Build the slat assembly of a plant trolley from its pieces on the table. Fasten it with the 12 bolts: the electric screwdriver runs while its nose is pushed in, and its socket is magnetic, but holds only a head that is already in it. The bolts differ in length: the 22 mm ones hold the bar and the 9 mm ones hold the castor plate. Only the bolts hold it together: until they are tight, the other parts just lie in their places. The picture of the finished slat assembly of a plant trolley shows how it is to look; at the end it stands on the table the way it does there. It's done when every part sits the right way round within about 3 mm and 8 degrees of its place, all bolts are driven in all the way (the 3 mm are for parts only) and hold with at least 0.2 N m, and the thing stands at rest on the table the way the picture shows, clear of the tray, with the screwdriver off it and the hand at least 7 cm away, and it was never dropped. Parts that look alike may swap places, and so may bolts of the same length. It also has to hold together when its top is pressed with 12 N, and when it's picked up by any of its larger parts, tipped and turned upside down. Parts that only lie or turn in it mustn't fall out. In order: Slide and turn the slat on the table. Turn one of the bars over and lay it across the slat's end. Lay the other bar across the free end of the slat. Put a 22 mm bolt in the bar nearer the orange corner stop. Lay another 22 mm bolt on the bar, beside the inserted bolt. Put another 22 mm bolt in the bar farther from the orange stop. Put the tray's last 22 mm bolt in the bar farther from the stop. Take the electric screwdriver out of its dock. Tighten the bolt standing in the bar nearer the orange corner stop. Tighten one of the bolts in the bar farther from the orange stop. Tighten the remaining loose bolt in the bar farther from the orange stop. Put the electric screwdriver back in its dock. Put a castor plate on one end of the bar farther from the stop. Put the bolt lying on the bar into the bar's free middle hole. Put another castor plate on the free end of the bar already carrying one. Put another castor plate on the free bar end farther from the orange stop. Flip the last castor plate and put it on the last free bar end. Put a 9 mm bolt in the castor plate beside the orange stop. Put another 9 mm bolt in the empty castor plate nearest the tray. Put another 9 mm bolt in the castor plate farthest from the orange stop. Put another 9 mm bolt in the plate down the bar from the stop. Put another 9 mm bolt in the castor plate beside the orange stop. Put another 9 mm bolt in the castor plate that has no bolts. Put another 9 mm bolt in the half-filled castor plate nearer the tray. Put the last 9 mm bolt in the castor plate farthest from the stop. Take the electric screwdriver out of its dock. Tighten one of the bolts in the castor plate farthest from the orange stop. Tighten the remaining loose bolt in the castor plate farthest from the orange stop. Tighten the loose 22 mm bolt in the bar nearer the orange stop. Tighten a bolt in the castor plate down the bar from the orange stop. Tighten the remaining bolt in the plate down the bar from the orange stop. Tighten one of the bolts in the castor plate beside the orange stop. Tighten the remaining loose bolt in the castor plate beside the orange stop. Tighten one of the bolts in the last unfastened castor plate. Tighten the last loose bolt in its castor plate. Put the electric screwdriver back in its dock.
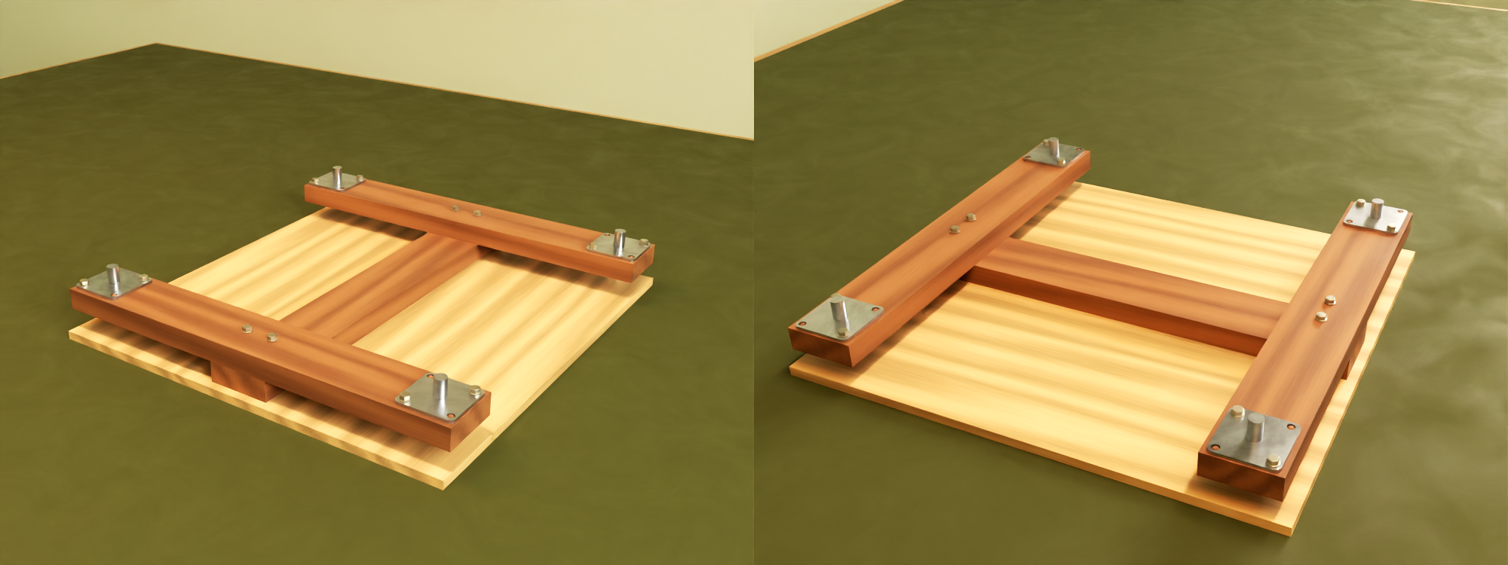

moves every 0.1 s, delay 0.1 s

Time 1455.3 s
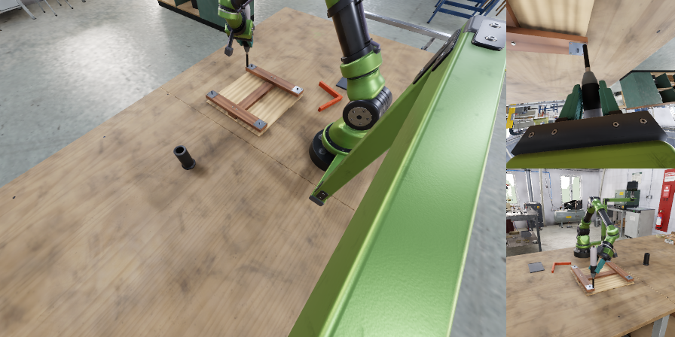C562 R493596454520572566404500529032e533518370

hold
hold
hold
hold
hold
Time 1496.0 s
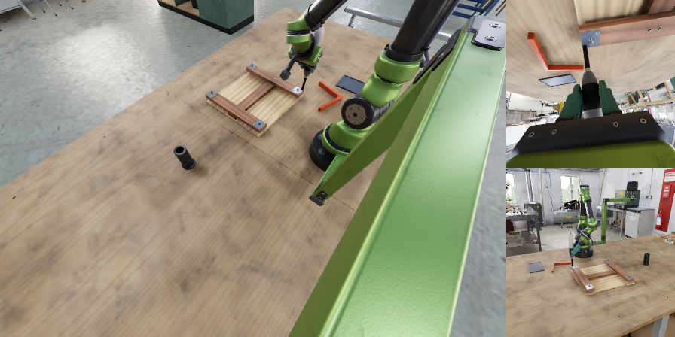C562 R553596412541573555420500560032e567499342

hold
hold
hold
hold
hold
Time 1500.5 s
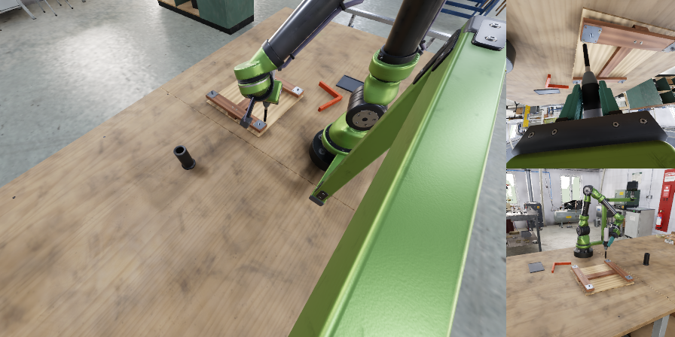C562 R511591364520574565405499530032e559500338

hold
hold
hold
hold
hold
hold
hold
R500499500
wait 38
R501501499
R501503499
R501504499
R501504499
R500503499
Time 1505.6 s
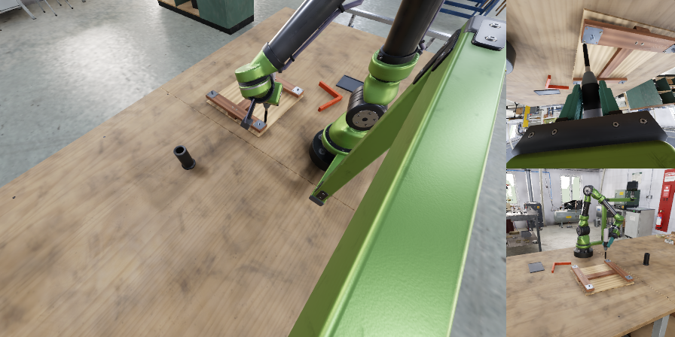C562 R511593364520574565405499530032e558500338

R500503500
R500503500
R500504500
R500505500
R500505500
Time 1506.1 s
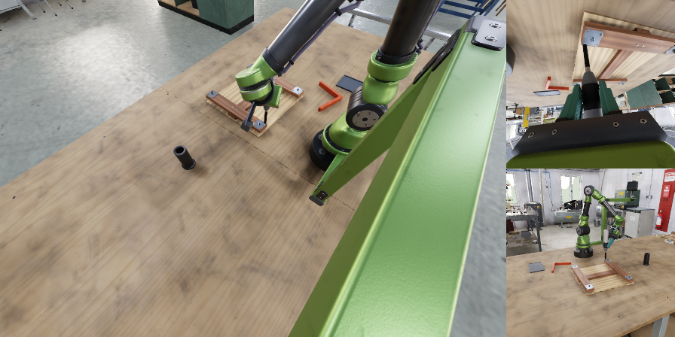C562 R511594364520573565405499530032e556500339

hold
R500504500
R500504500
hold
hold
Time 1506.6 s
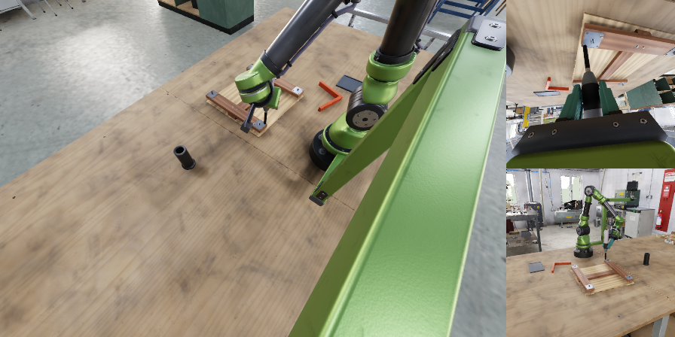C562 R511595364520573565405500530032e555500339

R501504500
hold
hold
hold
hold
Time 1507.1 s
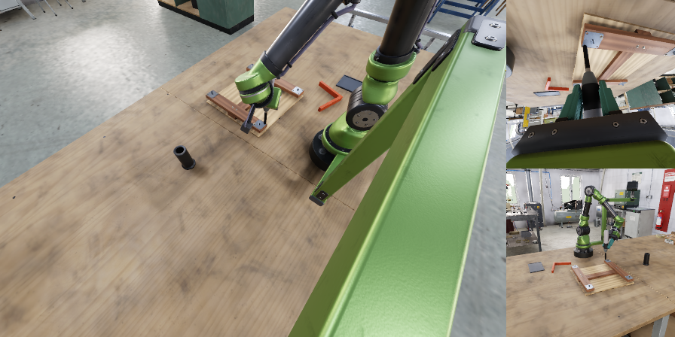C562 R511596364520573565405499530032e555500339

hold
hold
hold
hold
hold
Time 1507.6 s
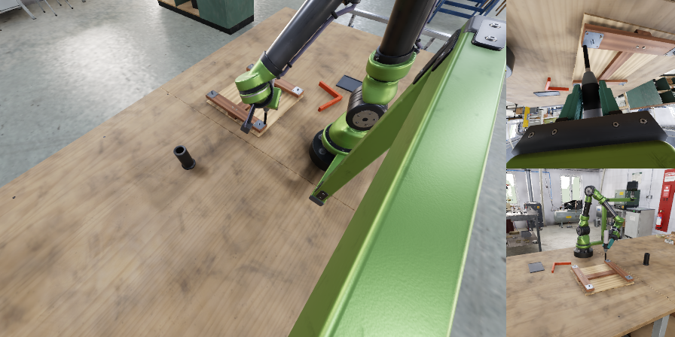C562 R511596364520573565405499530032e555500339

hold
R500504500
hold
hold
hold
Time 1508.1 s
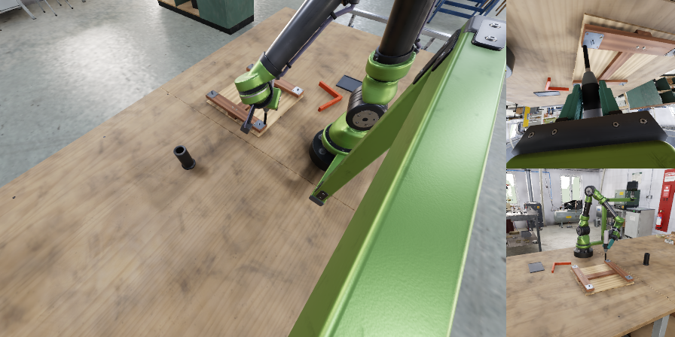C562 R511596364520573565405499530032e554501339

hold
hold
hold
hold
hold
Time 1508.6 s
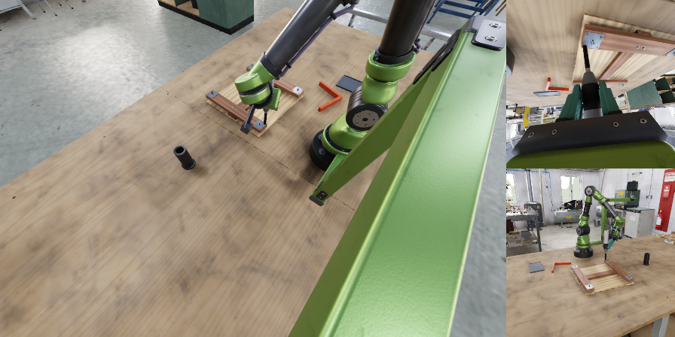C562 R511596364520573565405499530032e554501339

hold
hold
hold
hold
R501503501
